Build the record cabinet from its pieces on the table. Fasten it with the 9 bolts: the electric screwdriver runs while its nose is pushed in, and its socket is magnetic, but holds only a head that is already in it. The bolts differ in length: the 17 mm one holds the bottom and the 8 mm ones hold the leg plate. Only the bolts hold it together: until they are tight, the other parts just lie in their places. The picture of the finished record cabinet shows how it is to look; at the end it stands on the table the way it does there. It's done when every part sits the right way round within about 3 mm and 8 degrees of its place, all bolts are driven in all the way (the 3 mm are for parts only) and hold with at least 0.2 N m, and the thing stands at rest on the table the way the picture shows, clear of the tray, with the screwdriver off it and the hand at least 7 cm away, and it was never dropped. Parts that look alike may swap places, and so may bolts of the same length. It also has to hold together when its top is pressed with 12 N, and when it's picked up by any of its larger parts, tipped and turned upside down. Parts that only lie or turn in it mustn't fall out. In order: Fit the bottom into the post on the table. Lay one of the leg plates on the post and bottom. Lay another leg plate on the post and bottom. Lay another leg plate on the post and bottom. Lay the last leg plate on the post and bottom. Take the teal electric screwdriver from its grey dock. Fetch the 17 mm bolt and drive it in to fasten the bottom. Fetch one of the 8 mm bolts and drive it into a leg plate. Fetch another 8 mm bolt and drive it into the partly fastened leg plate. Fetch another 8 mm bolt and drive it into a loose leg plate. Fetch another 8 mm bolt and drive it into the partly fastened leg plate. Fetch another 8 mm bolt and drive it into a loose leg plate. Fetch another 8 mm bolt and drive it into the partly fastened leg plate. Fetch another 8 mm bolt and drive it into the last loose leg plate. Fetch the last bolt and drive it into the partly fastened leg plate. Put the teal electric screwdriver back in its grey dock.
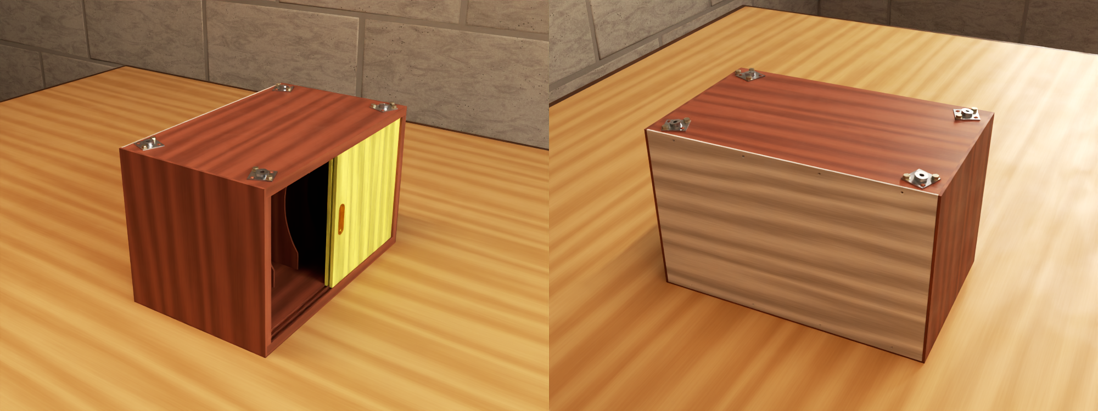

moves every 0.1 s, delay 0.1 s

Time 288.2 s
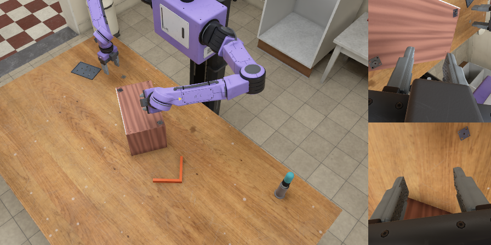C554 R406807560501600499558501581066e390711632 L457764467459573554480435573044e562717455

R518541544500488500500
R515539538500489500500
R511532529500491500500
R508524519
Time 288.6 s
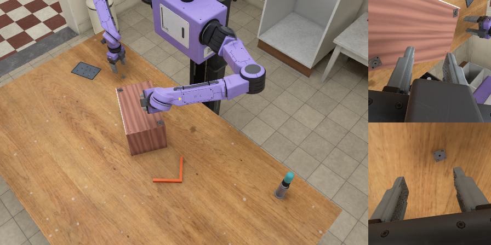C554 R411819572501600499548501588066e391718640 L457764467459573554480435573044e562717455

R504515510
hold
hold
hold
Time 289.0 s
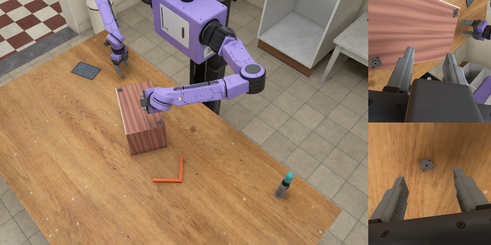C554 R413826577501600499543500590066e391721642 L457764467459573554480435573044e562717455

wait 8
R500500500500499500497
R499503500500498500500
R497508500500497500500
R493516500500494500500
